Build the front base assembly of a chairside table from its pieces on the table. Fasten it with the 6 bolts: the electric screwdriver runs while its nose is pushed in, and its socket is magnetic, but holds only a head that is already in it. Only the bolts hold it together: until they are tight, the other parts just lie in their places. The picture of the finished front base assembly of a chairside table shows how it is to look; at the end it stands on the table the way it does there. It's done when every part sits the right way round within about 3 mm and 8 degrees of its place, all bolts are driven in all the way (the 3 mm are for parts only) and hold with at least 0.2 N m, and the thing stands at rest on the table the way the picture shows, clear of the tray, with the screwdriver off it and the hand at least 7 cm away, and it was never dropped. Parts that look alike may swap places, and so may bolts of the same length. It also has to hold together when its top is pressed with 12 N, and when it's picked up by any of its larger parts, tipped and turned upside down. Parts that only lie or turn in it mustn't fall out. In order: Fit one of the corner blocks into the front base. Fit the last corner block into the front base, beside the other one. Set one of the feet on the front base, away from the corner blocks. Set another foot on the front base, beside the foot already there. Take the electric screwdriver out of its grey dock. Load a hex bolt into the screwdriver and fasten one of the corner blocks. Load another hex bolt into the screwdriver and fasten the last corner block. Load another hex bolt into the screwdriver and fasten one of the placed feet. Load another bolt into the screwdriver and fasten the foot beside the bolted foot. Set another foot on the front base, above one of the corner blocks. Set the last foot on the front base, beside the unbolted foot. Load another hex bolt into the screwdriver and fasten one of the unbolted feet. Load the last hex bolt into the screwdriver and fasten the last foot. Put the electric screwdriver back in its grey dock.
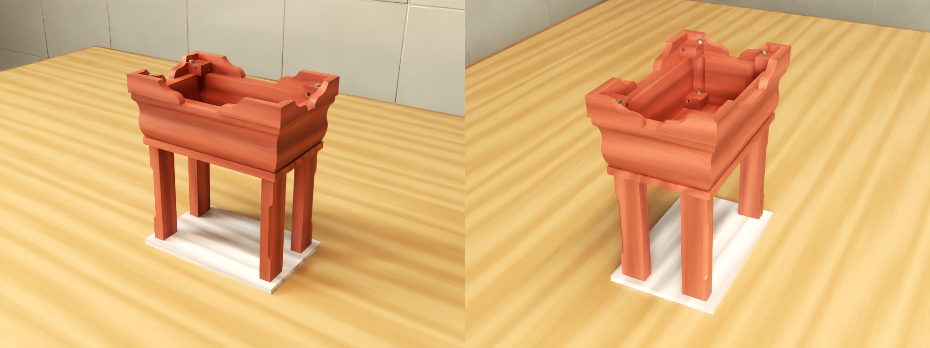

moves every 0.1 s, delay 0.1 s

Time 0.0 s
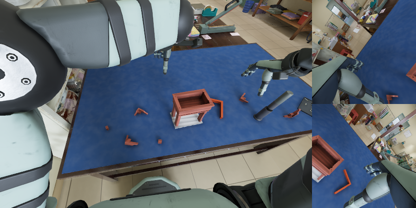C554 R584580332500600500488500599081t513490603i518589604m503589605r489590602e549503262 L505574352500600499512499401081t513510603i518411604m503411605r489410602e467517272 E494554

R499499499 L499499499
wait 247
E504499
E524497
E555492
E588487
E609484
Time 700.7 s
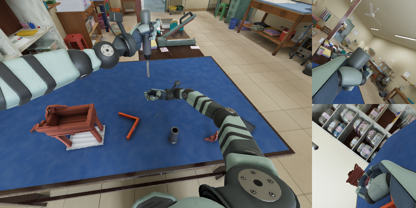C548 R488610358451473417413505550000t515533590i516543592m505537556r492535550e568602321 L504535361598493517517505402000t529447586i517470559m505470558r493473553e428530267 E477548

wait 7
Lr498489492
hold
hold
hold
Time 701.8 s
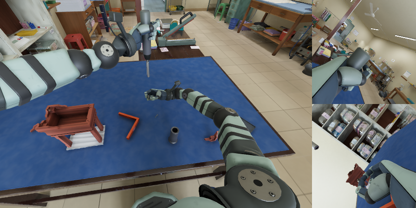C548 R488610358451473417413505550000t515533590i516543592m505537556r492535550e568602321 L504535361598493517517505402000t529447586i517470559m505470558r492473553e428530267 E477548

hold
hold
hold
Lr500489491
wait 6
Rt499502499
hold
hold
hold
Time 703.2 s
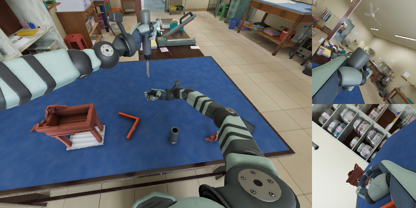C548 R488610358451473417413505550000t515533590i516543592m505537556r492535550e568602321 L504535361598493517517505402000t529447586i517470559m505470558r493473553e428530267 E477548

Rt500502499
hold
hold
Lr499489491
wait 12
R500495498500499500500
R500488499500498501500 Lm500490490
R500479500500497502500
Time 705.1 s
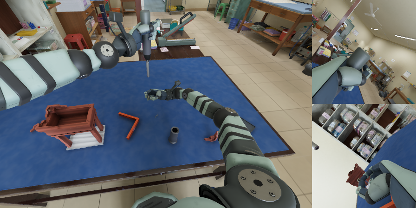C548 R488610358451473417413505549000t515533590i516543592m505537556r492535550e568602322 L504535361598493517517505402000t529447586i517470559m505470558r492473553e428530267 E477548

R500471500499496503500 Lr498489492
R501467500498495503500
R500467499498495503500
R500470499499496502500
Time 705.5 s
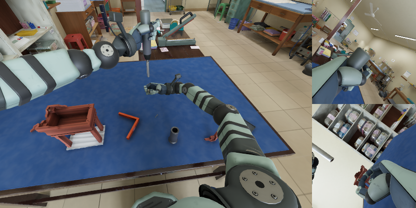C548 R489599359457470415410502544000t515533590i516543592m505537556r492535550e567598323 L504535361598493517517505402000t529447586i517470559m505470558r492473553e428530267 E477548

R500475499499497502500 Lm500491489
R500481498
R500485498 Lr500489491
R500491498
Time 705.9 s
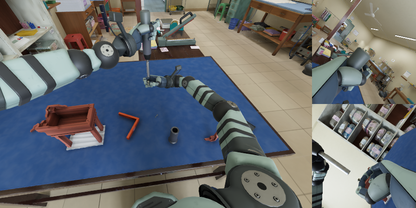C548 R489588359462467413408500540000t515533590i516543592m505537556r492535550e566595324 L504535361598493517517505402000t529447586i517470559m504470558r492473553e428530267 E477548

R500496498
hold
hold
hold
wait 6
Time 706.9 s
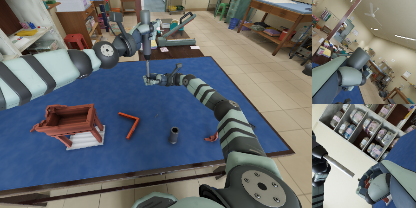C548 R489586359462467414408500540000t515533590i516543592m505537556r492535550e567594324 L504535361598493517517505402000t529447586i517470559m504470558r492473553e428530267 E477548

R499499498
hold
hold
Li502493488
Lm501491489
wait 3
Lm500491489
hold
Li501492488r499490491
hold
R500498498
R501496498500499500500
R501495498
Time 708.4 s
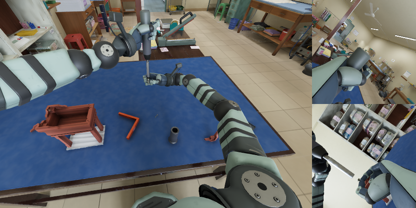C548 R490585359462467413408500540000t515533590i516543592m505537556r492535550e566594324 L504535361598493517517505402000t529447586i517470559m505470558r492473553e428530267 E477548

R499494498
R499494498
R500495498
R500496498
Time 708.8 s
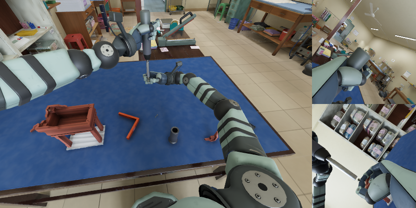C548 R490583359463467413408500539000t515533590i516543592m505537556r492535550e566593325 L504535361598493517517505402000t529447586i517470559m505470558r492473553e428530267 E477548

Lm499491489
R499497498 Lr499489491
hold
R499498497 Lm500491489
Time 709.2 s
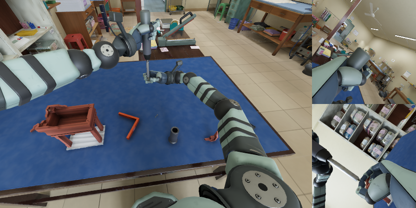C548 R490582359463467413408500539000t514533590i516543592m505537556r492535550e566593325 L504535361598493517517505402000t529447586i517470559m504470558r492473553e428530267 E477548

R499498497501500499500
R500498498503500498500
R500498498505500497500 Li501492489
R500498498507500496500
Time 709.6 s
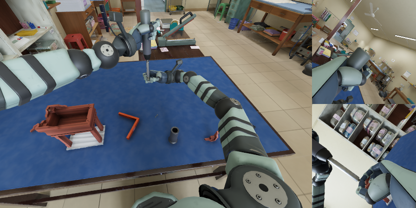C548 R490582359462470412408501539000t514533590i516543591m505537556r492535550e567592325 L504535361598493517517505402000t529447586i517470559m504470558r492473553e428530267 E477548

R500498498508500496500
R500497499507497496500 Lm501491489
R499498499506492496500 Lr499489492
R499498499505494497500
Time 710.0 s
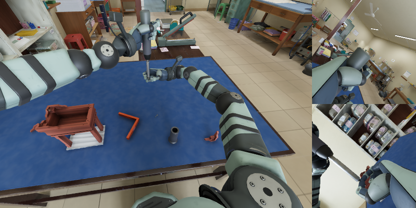C548 R490582359464482408407502536000t514533590i516543591m505537556r492535550e566586326 L504535361598493517517505402000t529447586i516470559m505470558r492473553e427530267 E477548

R500498498503504499500
R501498497501511500500
R502499497500513500500
R501499498500509500500
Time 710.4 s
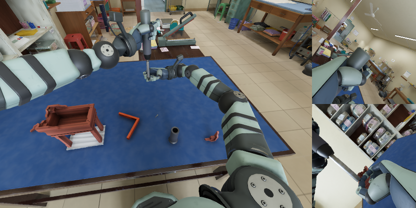C548 R490582359458486411410502543000t514533590i516543591m505537556r492535550e568584326 L504535361598493517517505402000t529447586i516470559m505470558r492473553e428530267 E477548

R499499499500500500500 Lm500491489
R498499499500494500500
R498500498500495500500
R499501498
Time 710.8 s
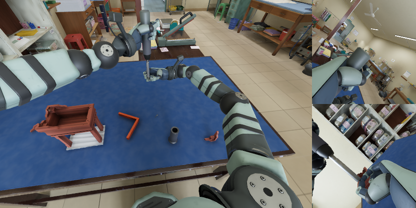C548 R490582359458485411409502542000t514533590i516543591m505537556r492535550e569585325 L504535361598493517517505402000t529447586i516470559m505470558r492473553e428530267 E477548

R501503498
R501505497
R499506498
R499506498
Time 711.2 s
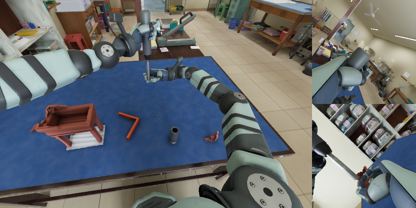C548 R490584359458485410409502542000t515532591i516543591m505537556r492535550e568585326 L504535361598493517517505402000t529447586i516470559m505470558r492473553e427530267 E477548

R499506498
R500504498
Rt500503499
Lr499489491
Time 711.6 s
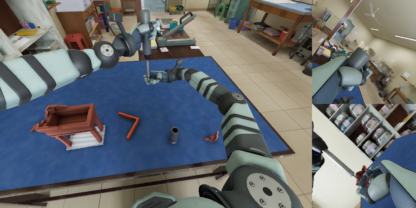C548 R490587359458485410409502542000t515533590i516542591m505537556r492535550e568586326 L504535361598493517517505402000t529447586i516470559m505470558r492473553e428530267 E477548

R499499498
hold
Re500505500
Li502493488
hold
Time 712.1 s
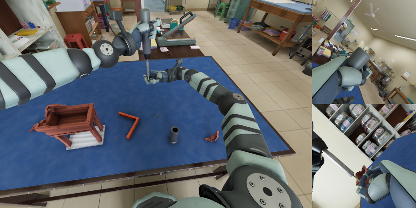C548 R490586359458485410409502542000t514534590i516542591m505537556r492535550e568586326 L504534361598493517517505402000t529447586i516470559m505470558r492473553e428529267 E477548

hold
hold
hold
Lr500489491
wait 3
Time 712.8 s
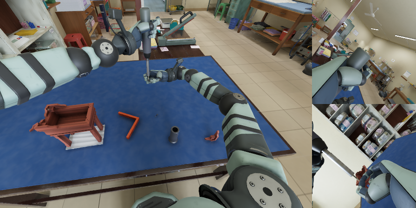C548 R490585359458485410409502542000t514534590i516542591m505537556r492535550e569586325 L504533361598493517517505402000t529447586i517470559m505470558r493473553e428530267 E477548

hold
hold
Li501492489r499489491
hold
hold
Lm499491490
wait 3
Lm500491489r499489491
hold
hold
Lm501491489
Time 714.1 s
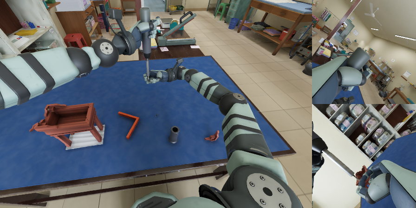C548 R490585359458485410409502542000t514534590i516542591m505537556r492535550e569586325 L504533361598493517517505402000t529447586i517470559m504470558r492473553e428530267 E477548

hold
hold
hold
Lr498489491
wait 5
Lr500489492
hold
hold
hold
hold
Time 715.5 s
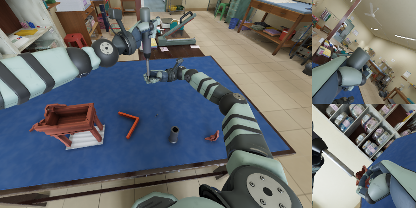C548 R490585359458485410409502542000t514534590i516542591m505537556r492535550e569586325 L504533361598493517517505402000t529447586i517470559m505470558r492473553e428530267 E477548

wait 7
Lm500491490
hold
hold
Li501493488
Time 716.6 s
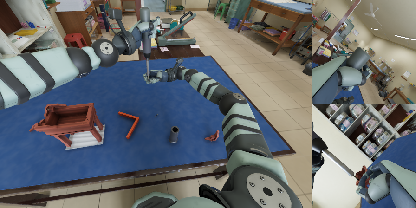C548 R490585359458485410409502542000t514534590i516542591m505537556r492535550e569586325 L504533361598493517517505402000t529447586i517470559m505470558r492473553e428530267 E477548

hold
hold
Lr499490491
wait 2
Lm500491489
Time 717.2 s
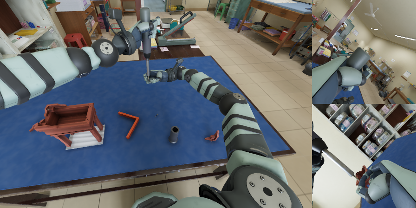C548 R490585359458485410409502542000t514534590i516542591m505537556r492535550e569586325 L504533361598493517517505402000t529447586i517470559m505470558r492473553e428530267 E477548

hold
hold
hold
hold
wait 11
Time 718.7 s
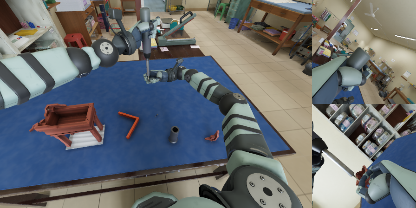C548 R490585359458485410409502542000t514534590i516542591m505537556r492535550e569586325 L504533361598493517517505402000t529447586i516470559m505470558r492473553e428530267 E477548

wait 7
Li502492489
Lr499489492
hold
hold
hold
hold
hold
hold
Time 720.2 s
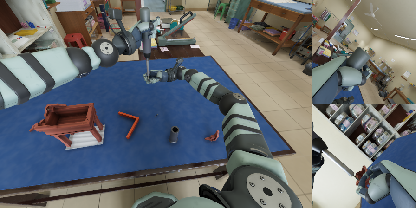C548 R490585359458485410409502542000t514534590i516542591m505537556r492535550e569586325 L504533361598493517517505402000t529447586i517470559m505470558r492473553e428530267 E477548

hold
Li501492489
hold
hold
Lr499489491
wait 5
R500500499 L499497498
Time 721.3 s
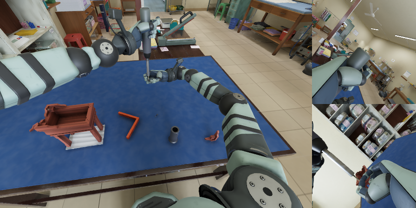C548 R490585359458485410409502542000t514534590i516542591m505537556r492535550e569586325 L504533361598493517517505402000t529447586i517469559m505470558r492473553e428530267 E477548

R502502504 L498493497
R502505509 L494488496i501493488
R499507514502500500500 L487484493
R492507514505501499500 L478483489
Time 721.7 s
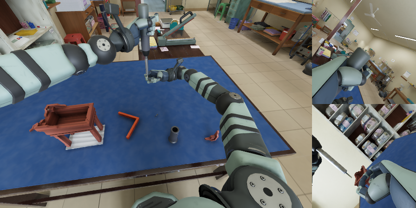C548 R490587363458485410409502542000t514534590i516542591m505537556r492535550e566586326 L502530360598493517517505402000t529447586i517470559m505470558r492473553e427529266 E477548

R481505507510503499500 L469484485
R473503499514504499500 L465485482
R470501493516505498500 L463488480
R469499490518506498500 L462492479
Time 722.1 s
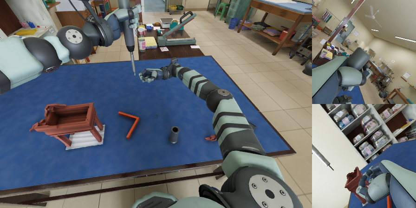C548 R482590366454501411411496546000t514534590i516542591m505537556r492535550e557584328 L489524354598493517518505402000t529447586i516470559m505470558r492473553e419525258 E477548

R469500488518506498500 L461495480
R468500487518506498500 L460497480
R468500486518506498500 L459499480499500501500
R469500485517506498500 L459500480
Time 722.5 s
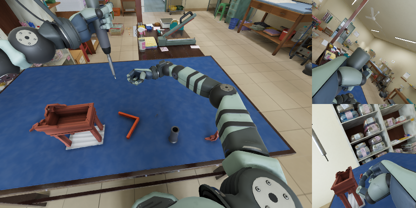C548 R467591362447526419415485551000t514534590i516542591m505537556r492535550e558578329 L472522346598493517518504402000t529447586i516470559m505470558r492473553e408525247 E477548

R470499484517506499500 L460501480
R469499483518505499500 L461503480
R468500483518505498500 L460504480500501501500r500489491
R467500483518506498500 L459505481
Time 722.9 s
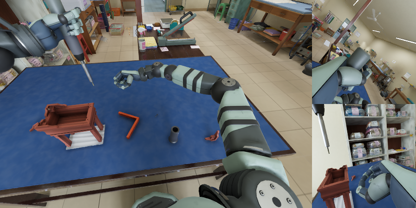C548 R453592355442547433419472551000t514534590i516542591m505537556r492535550e558572329 L454524338598493518518504402000t529447586i516470559m505470558r492473553e398528236 E477548

R467500481518506498500 L459506481
R467500480518506498500e485490500 L461508481
R466500480518506499500 L463510481
R465500480518506499500 L464511482
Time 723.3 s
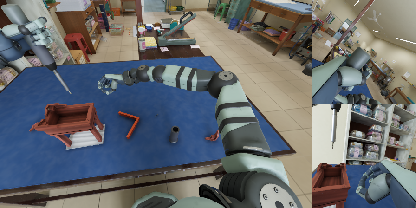C548 R439593348438564454423460549000t514534590i516542591m505537556r492535550e553565329 L436527329598493517517503402000t529447586i516470559m505470558r493473553e390534227 E477548

R464501480517506498500 L465511482499500501500r499489491
R463502478517505498500 L466512483i502492489
R461504475518505499500 L468513484
R460506474517506499500e461497494 L471514486
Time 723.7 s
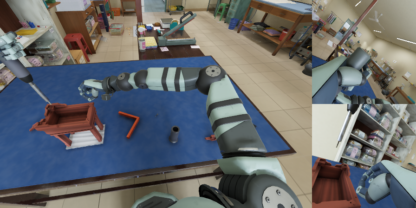C548 R422594340437575478425450543000t514534590i516542591m505537556r492535550e542560328 L420533322598494517518503402000t529447586i517470559m505470558r493473553e385541219 E477548

R462506476514505499500 L476514488
R468507480510503499500 L480515490
R477507485505502500500 L484514491r498489492
R486505489 L489514493
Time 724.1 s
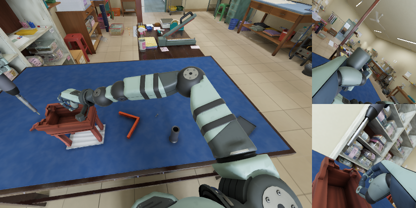C548 R406598331438578496427443538000t514534590i516542591m505537556r492535550e526559324 L409540317598494517518503402000t529447586i517470559m505470558r493473553e382547215 E477548

R495502494 L493514496
L497511497i501492489
L500509498
R502499499501500500500 L501506498
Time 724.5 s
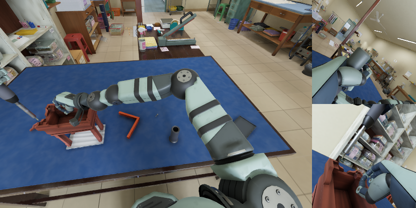C548 R403599329437578496427443538000t514534590i516542591m505537556r492535550e521560323 L405546315598494517517503402000t529447586i517469559m505470558r492473553e381550213 E477548

hold
L502499499
hold
Lr500489491
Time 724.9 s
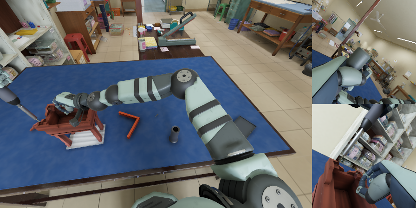C548 R403599329437578497427443537000t514534590i516542591m505537556r492535550e521559323 L405548315598494517517503402000t529447586i517469559m505470558r492473553e381551214 E477548

hold
hold
hold
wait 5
Lr499489492
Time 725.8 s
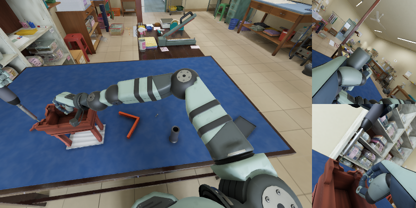C548 R403599329437578497427443537000t514534590i516542591m505537556r492535550e521559323 L405548315598494517517503402000t529447586i517469559m505470558r493473553e381551214 E477548

hold
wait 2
Lr498490491
hold
hold
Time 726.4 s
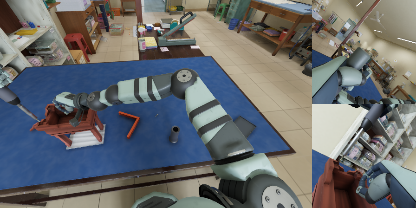C548 R403599329437578497427443537000t514534590i516542591m505537556r492535550e521559323 L405548315598494517517503402000t529447586i517469559m505470558r492473553e381551214 E477548

hold
hold
hold
hold
Lr500489492
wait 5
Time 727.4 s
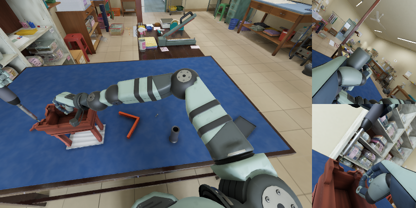C548 R403599329437578497427443537000t514534590i516542591m505537556r492535550e521559323 L405548315598494517517503402000t529447586i517469559m505470558r492473553e381551214 E477548

hold
hold
hold
hold
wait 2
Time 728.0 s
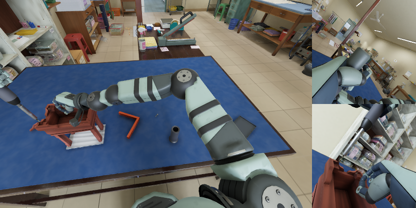C548 R403599329437578497427443537000t514534590i516542591m505537556r492535550e521559323 L405548315598494517517503402000t529447586i517469559m505470558r492473553e381551214 E477548

hold
hold
hold
hold
hold
hold
hold
hold
Lr498490491
hold
hold
hold
hold
Lr500489492
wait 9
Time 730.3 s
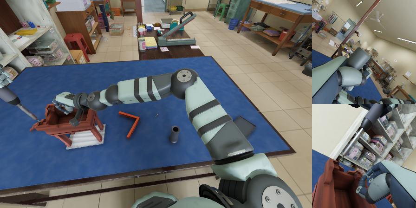C548 R403599329437578497427443537000t514534590i516542591m505537556r492535550e521559323 L405548315598494517517503402000t529447586i517469559m505470558r492473553e381551214 E477548

Lm501491490
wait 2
Li501493488
L502500499
L501502500
L501504501
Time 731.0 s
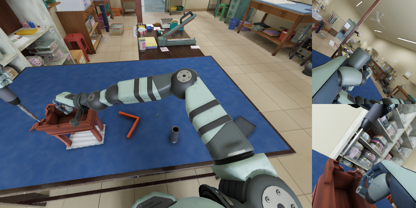C548 R403599329437578497427443537000t514534590i516542591m505537556r492535550e521559323 L405548316598494517517503402000t529447586i517470559m505470558r492473553e381551214 E477548

L501504500m500491489
L501503499
L502502499
L502501499r498489491
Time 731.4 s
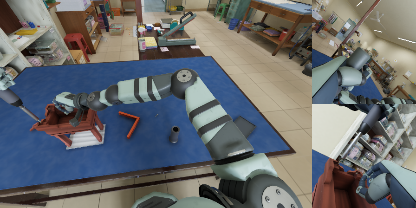C548 R403599329437578497427443537000t514534590i516542591m505537556r492535550e521559323 L405550316598494517517503402000t529447586i517470559m505470558r492473553e380552214 E477548

hold
L502499499m500491490
hold
Lr499489492
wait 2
Li502492489
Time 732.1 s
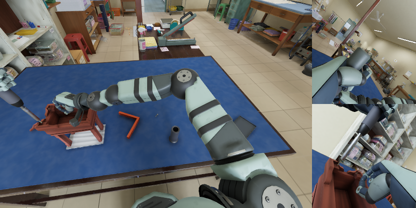C548 R403599329437578497427443537000t514534590i516542591m505537556r492535550e521559323 L405551316598494517517503402000t529447586i516470558m505470558r492473553e380552214 E477548

Lr500489492
hold
hold
Lm499491489
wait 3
Lr499490491
Lm500491489
hold
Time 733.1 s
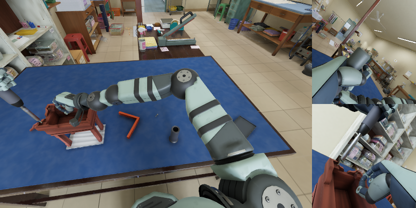C548 R403599329437578497427443537000t514534590i516542591m505537556r492535550e521559323 L405551316598494517517503402000t529447586i517469559m504470558r493473553e380552214 E477548

Lm501491490
Li501493489
hold
hold
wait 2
